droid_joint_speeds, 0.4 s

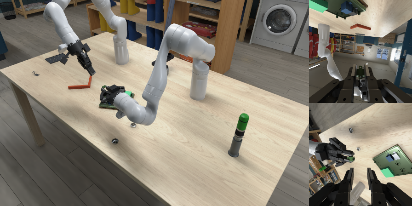R joints 6 35 -13 82 -36 61 -13, 539 -4 257, -7 63 -77, -25 -76 -60, 29. L joints -14 61 -11 83 -62 88 -44, 543 108 192, -21 -96 -16, 97 -20 -12, 16. Camera 1103 897 831, -60 -52 -61, -66 75 0

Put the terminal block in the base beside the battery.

[0.01, 0.10, -0.04, -0.04, -0.03, -0.03, 0.09, 0.66, 0.05, 0.01, -0.11, 0.26, -0.31, -0.18, 0.01, 1.00]
